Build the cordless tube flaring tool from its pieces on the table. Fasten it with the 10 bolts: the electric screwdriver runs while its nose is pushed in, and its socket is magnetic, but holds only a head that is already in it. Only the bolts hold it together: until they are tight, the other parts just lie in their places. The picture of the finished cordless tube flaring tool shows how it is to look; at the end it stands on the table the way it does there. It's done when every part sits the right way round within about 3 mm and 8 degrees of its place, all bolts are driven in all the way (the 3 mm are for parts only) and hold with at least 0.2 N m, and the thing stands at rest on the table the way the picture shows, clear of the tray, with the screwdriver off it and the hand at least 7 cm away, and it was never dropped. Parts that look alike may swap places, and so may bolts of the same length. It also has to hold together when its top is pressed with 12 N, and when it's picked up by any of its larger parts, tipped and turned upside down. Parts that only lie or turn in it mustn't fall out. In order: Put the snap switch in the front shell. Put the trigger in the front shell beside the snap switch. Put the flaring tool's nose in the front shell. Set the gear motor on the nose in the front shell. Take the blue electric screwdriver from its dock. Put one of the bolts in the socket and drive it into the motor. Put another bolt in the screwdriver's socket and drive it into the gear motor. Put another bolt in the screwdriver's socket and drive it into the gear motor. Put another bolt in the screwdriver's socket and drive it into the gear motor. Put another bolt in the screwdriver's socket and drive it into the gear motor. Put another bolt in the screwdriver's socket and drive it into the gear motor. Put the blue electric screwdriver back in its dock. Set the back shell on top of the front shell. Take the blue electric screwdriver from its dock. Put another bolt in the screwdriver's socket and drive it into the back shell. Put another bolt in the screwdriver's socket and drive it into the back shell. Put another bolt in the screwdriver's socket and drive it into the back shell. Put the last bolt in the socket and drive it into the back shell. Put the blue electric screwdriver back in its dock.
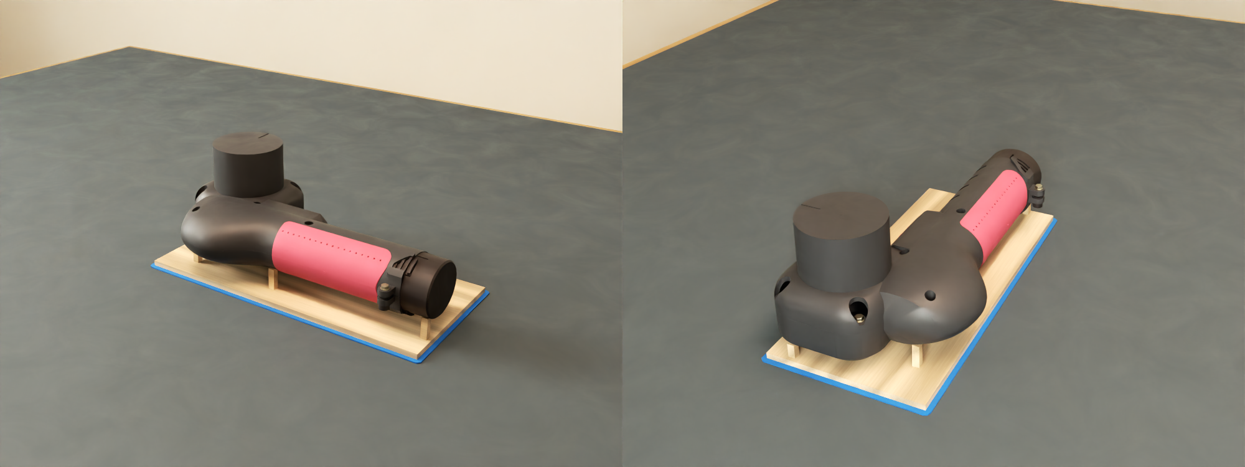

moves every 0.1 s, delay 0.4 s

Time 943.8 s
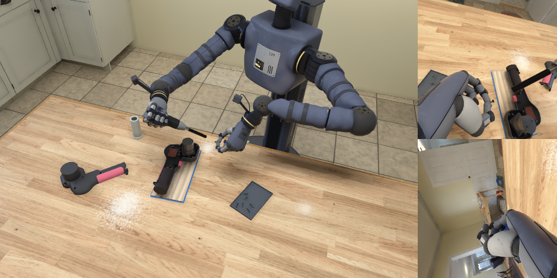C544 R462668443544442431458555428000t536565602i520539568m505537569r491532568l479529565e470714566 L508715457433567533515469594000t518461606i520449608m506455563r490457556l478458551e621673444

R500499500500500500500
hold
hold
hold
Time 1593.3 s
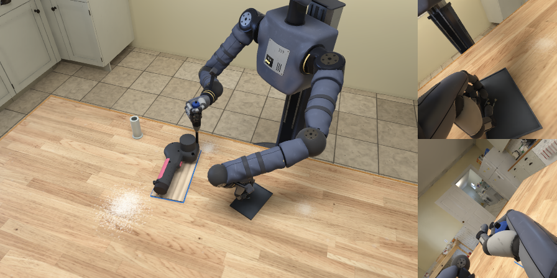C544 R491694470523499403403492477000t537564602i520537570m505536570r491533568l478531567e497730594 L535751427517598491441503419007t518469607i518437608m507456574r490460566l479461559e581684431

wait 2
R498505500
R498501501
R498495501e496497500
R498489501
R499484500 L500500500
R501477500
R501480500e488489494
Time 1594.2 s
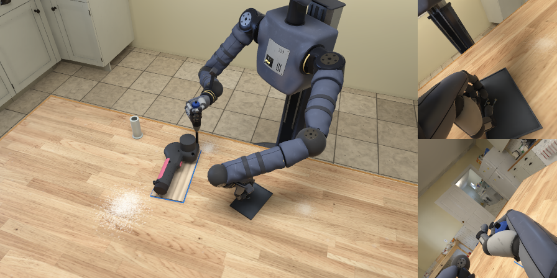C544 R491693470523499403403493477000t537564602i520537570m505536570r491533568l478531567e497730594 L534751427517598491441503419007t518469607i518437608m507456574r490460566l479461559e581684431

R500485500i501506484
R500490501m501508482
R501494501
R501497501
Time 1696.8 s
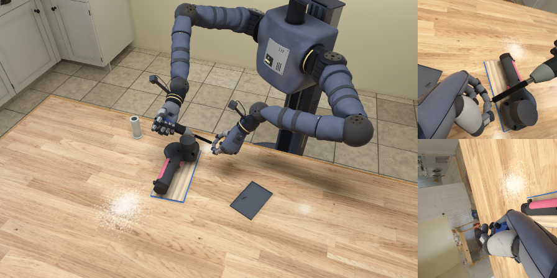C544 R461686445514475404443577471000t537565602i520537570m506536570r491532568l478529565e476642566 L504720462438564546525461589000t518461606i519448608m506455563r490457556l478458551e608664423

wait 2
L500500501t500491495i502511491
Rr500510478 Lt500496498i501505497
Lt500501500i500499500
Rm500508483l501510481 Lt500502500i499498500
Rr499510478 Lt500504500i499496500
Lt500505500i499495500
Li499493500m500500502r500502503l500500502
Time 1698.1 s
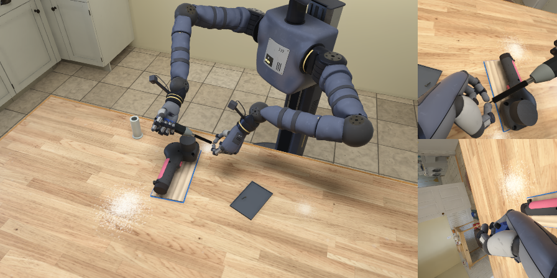C544 R461686445514475404444577471000t537565602i520537570m506536570r491532568l479529565e476642566 L504720462438564546525461589000t518464606i519445608m506455563r490457556l478458551e608664423

Lr500500502
Lm500500502r500501503
Ri502506485 Lr500500502l501500501
Lr500500502
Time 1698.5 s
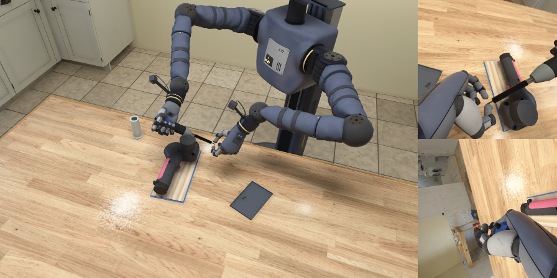C544 R461686445514475404444577471000t537565602i520537570m506536570r491532568l479529565e476642566 L504720462438564546525461589003t518466606i518439608m506457571r490459562l479461556e608664423

hold
Ri501506485
Rm499509483
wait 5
Rr498510478
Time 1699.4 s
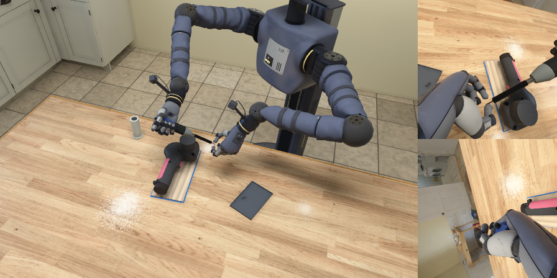C544 R461686445514475404444577471000t537565602i520537570m505536570r491532568l479529565e476642566 L504720462438564546525461589003t518466606i518439608m506457574r490460566l479461559e608664423

Rm500508483
hold
hold
Rr499510478
hold
Rl499510482
hold
hold
Rm501509484
Rl500510482
Ri500506485
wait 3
Ri501506485
Rm500508483
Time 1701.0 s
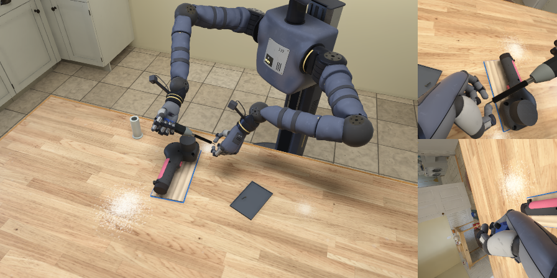C544 R461686445514475404444577471000t537565602i520537570m506536570r491532568l478529565e476642566 L504720462438564546525461589003t518466606i518439608m506457574r490460566l479461559e608664423

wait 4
Rl501510481
Rr500510478
hold
hold
Rr499510478
Ri501506485
hold
hold
hold
Rl500510482
hold
hold
hold
Rm499508483
hold
hold
hold
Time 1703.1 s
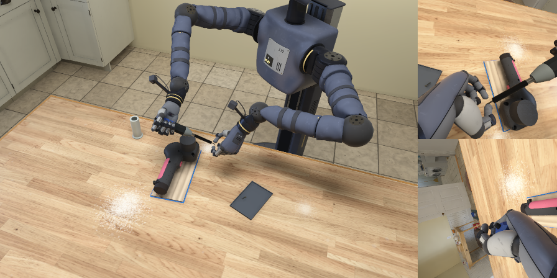C544 R461686445514475404444577471000t537565602i520537570m506536570r491532568l479529565e476642566 L504720462438564546525461589003t518466606i518439608m506457574r490460566l479461559e608664423

hold
hold
Rm500509483
hold
hold
Rl499510482
Rr498510478
hold
hold
Rm501508483l500510482
Rr499510478
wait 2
L501500500
R497497501 L506499498500501500500
R493494501 L512498495499503500500
R492487501 L514501490497510499500
R492480500 L513505487494520498500
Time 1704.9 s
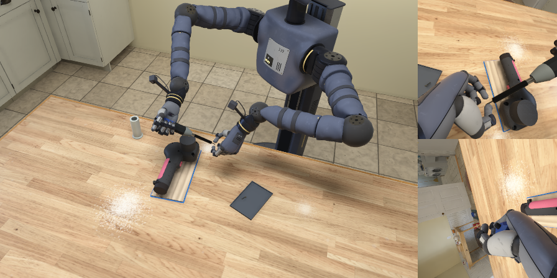C544 R461686445514475404444577471000t537565602i520537570m506536570r491532568l478529565e476642566 L504720462438564546525461589003t518466606i518439608m506457574r490460566l479461559e608664423

R496474503500499502500m500509484 L511509485492526497500
R502471507499498505500 L509511485492529497500e511489501
R508474512498496510500 L508511485491530498500
R513480518497493516500l501510482 L508511486491530499500
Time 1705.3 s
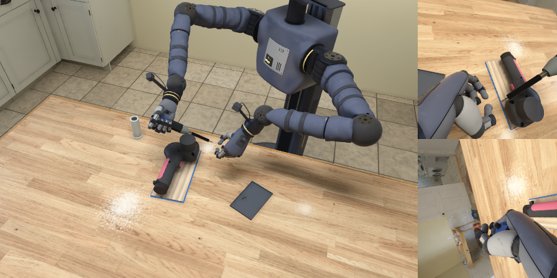C544 R457681446514475404444577471000t537565602i520537570m506536570r491532568l478529565e476640568 L510721458447567552539465585003t518466606i518439608m506457574r490460566l479461559e617663424

R516486521496492518500 L508511487491529500500
R517484522495491519500i502506485 L507510486490529501500
R518485523496491520500r500510478 L508512486490529501500e497511500
R519487525495491522500e496506528 L509513487491531503500
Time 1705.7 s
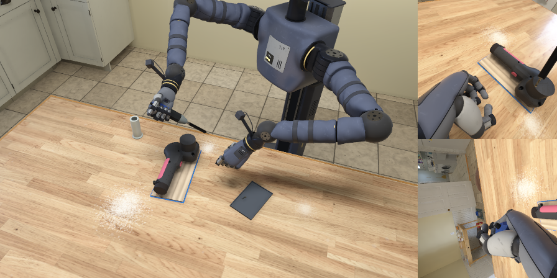C544 R461671451524475406434567465000t537565602i520537570m506536570r491532568l478529565e474635575 L514727451475576560571472565003t518466606i518439608m506457574r490460566l479461559e620660424

R521489526494490524500 L511515487491534504500
R521490527494489524500r499510478e494507527 L511515486491535506500
R522495528495489524500i501506485 L511516486491535507500
R523499526495489524500l500510482 L511515486492534508500
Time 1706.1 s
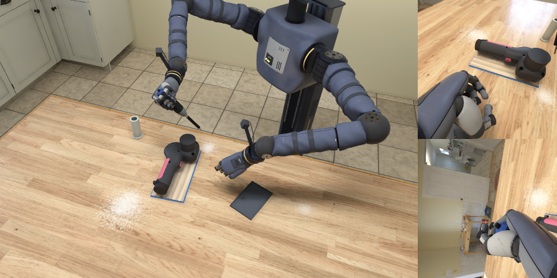C544 R469665461544479413423541452000t537565602i520537570m506536570r491532568l479529565e471636587 L519733445499584554593481531003t518466606i518439608m506457574r490460566l479461559e619664424

R522504523495490522500m499508483 L512513485493534508500
R515515516496493515500e494519512 L513513484494535509500
R507526508498497507500 L513513484496535510500
R502527503500499502500 L512514485497533510500
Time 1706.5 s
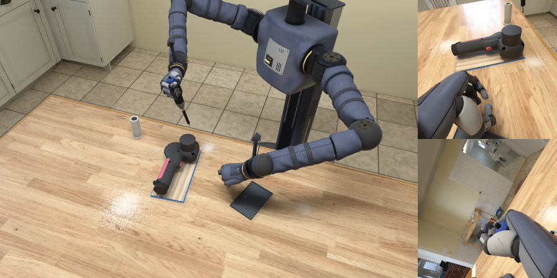C544 R478663472560489421422511439000t537565602i520537570m506536570r491532568l479529565e470638596 L523739439514590541599490488003t518466606i518439608m506457574r490460566l479461559e616668424

R501522501 L511514486498530509500
R502518500501499501500 L510511487499526508500
R502517500m500508483l499510482 L509508490499521507500
R500513499e499505494 L506506493499515505500
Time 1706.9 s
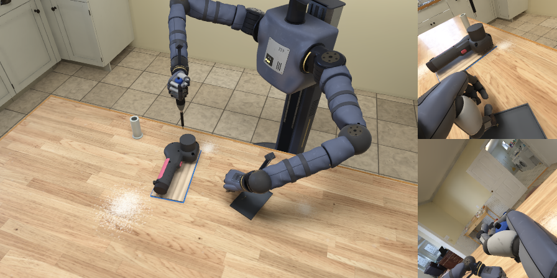C544 R483673478568497426426493433000t537565602i520537570m505536570r491532568l479529565e467647601 L529746430518595524576502436003t518466606i518439608m506457574r490460566l479461559e608675424

R500509499i500506485 L503504495499510503500
R500504500500500501500 L502503498500505501500
Rl500510482
R501499500
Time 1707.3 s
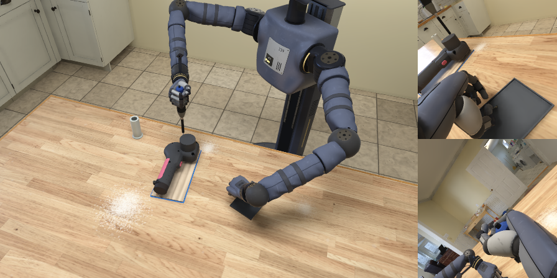C544 R484680478568498427427493432000t537565602i520537570m505536570r491532568l478529565e466651599 L533750426514597517551508415003t518466606i518439608m506457574r490460566l479461559e603679425

Rr498510478
hold
hold
Rt497509495i501506485
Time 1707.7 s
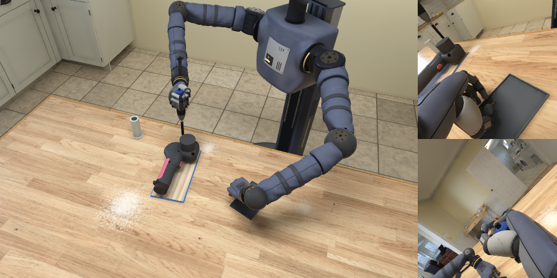C544 R484682478568498427427492432000t537565602i520537570m505536570r491532568l478529565e466652599 L533751425514598517547509412003t518466606i518439608m506457574r490460566l479461559e602679425

Rr499510478
Rm501508483
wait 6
Rm500508483
Rr499510478
Ri502506485
Rl501510482
Rt497509494
hold
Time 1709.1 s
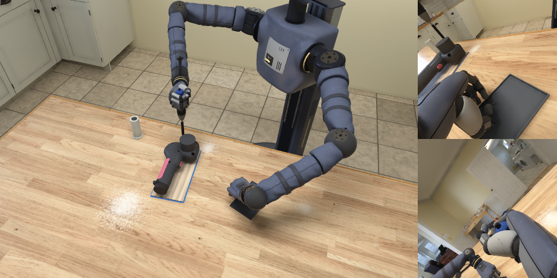C544 R484682478568497427427493432000t537565602i520537570m506536570r491532568l478529565e466652599 L533751425514598517548508412003t518466606i518439608m506457574r490460566l479461559e602679425

hold
hold
Rl500510482
Ri501506486
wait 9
Ri500506485m499508483
Rl499510482
hold
hold
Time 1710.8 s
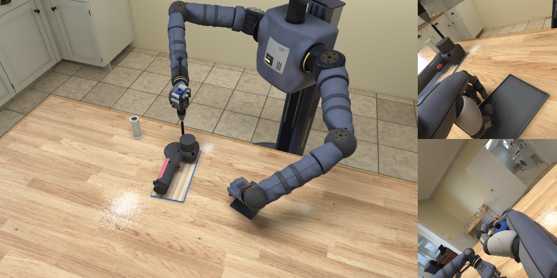C544 R484682478568497427427493432000t537565602i520537570m506536570r491532568l479529565e466652599 L533751425514598517548508412003t518466606i518439608m506457574r490460566l479461559e602679425

hold
Rm500508483
Ri501506485r500510478
hold
hold
Rl500510482
Rr499510478
hold
Rm501508483
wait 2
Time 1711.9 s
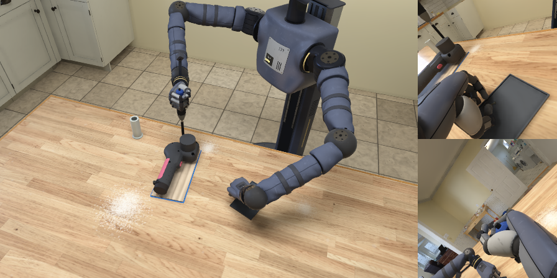C544 R484682478568497427427493432000t536565602i520537570m505536570r491532568l478529565e466652599 L533751425514598517548508412003t518466606i518439608m506457574r490460566l479461559e602679425

hold
Ri502506485
hold
Rl501511482
Rm500508483
Rt498509495
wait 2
Ri501506486l500510482
hold
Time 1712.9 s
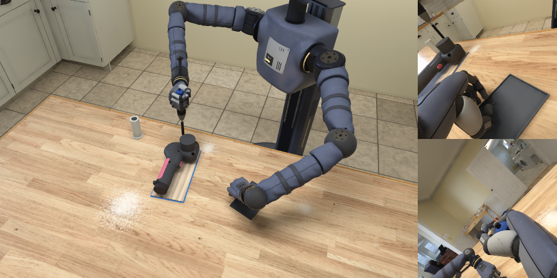C544 R484682478568497427427493432000t537565602i520537570m506536570r491532568l479529565e466652599 L533751425514598517548508412003t518466606i518439608m506457574r490460566l479461559e602679425

Rt497509494
Rl499510483
Rr498510478
Rt497509494i500506485
hold
hold
Rm499508483
Rr499510478
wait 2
Rt497509495i501506485m500508483
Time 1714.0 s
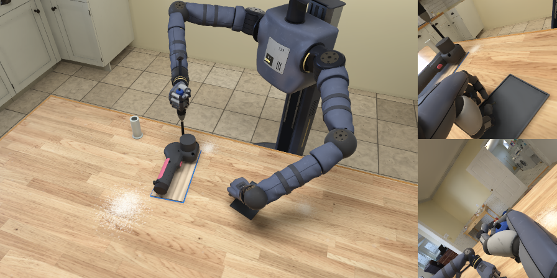C544 R484682478568497427427493432000t537565602i520537570m505536570r491532568l478529565e466652599 L533751425514598517548508412003t518466606i518439608m506457574r490460566l479461559e602679425

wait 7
Rm501508483l500510483
hold
Rt497509494
hold
Ri502506485
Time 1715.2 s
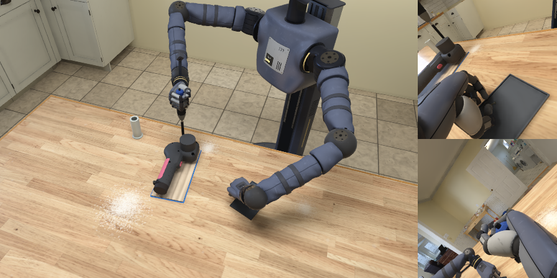C544 R484682478568497427427493432000t537565602i520537570m505536570r491532568l478529565e466652599 L533751425514598517548508412003t518466606i518439608m506457574r490460566l479461559e602679425

Rr500510478
hold
Rm500508483
Rr499510478
hold
R500501500i501506485 L500500500500501500500t500501500
R499506501 L500501500500505500500
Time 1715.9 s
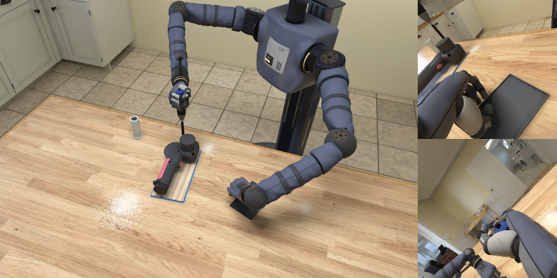C544 R484682478568497427427493432000t537565602i520537570m506536570r491532568l479529565e466652599 L533751425514598517548508412003t518466606i518439608m506457574r490460566l479461559e602679425

R499511501 L500503501499510500500
R499512500 L500505503499516500500
R500509499l501511482e500503495 L499506504500520500500
R500504500 L500506504500521500500e476502504
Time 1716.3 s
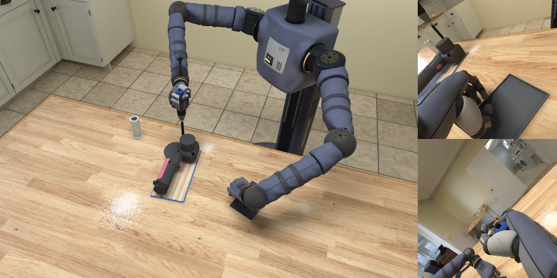C544 R484683478568498427427493432000t537565602i520537570m506536570r491532568l479529565e466653598 L533751425514598517545509411004t518467606i518439608m506457574r490460566l479461559e600680426

L500506504500520500500
L499507503500515500500
L499508502500510500500
Ri500506485l500510482 L501509501
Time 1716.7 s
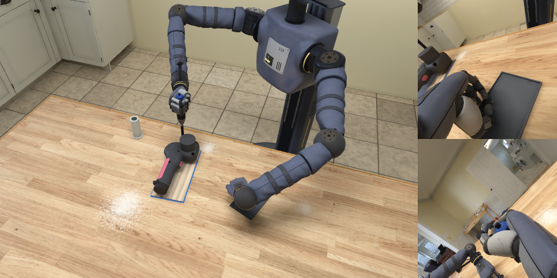C544 R483687477568497427427493432000t537565602i520537570m506536570r491532568l479529565e466655597 L533754426518598511519508402004t518467606i518439608m506457574r490460566l479461559e591681427

Rm499508483 L501508501
Rl499510483 L501506501499500500500
Rr498510478 Li500499500
Lt499501502i500499500
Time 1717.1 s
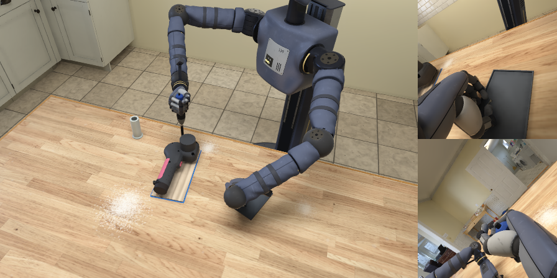C544 R483687478568497427427493432000t537565602i520537570m506536570r491532568l479529565e466655597 L533757427519598509502508400004t518467606i518439608m506457574r490460566l479461559e586683429

Lt499502503
Rm500508483
Ri501506485
Rr499510478 Lt499502504
